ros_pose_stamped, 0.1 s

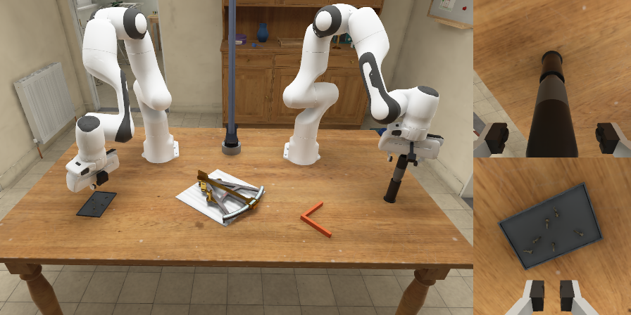R 453 -506 112, -11 -18 -98, -86 51 0, 14. L 383 673 194, 1 0 -100, -34 -94 0, 79. Camera 1387 28 822, -85 0 -53, -1 100 1
right_pose: {position: {x: 0.4526, y: -0.5064, z: 0.1122}, orientation: {x: 0.495, y: -0.862, z: 0.052, w: 0.094}}
right_gripper: {position: 0.0138}
left_pose: {position: {x: 0.3830, y: 0.6728, z: 0.1940}, orientation: {x: 0.985, y: -0.174, z: 0.003, w: 0.001}}
left_gripper: {position: 0.0787}

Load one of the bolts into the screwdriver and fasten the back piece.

right_pose: {position: {x: 0.4527, y: -0.5063, z: 0.1123}, orientation: {x: 0.495, y: -0.862, z: 0.052, w: 0.094}}
left_pose: {position: {x: 0.3829, y: 0.6728, z: 0.1940}, orientation: {x: 0.985, y: -0.174, z: 0.003, w: 0.001}}
left_gripper: {position: 0.0387}
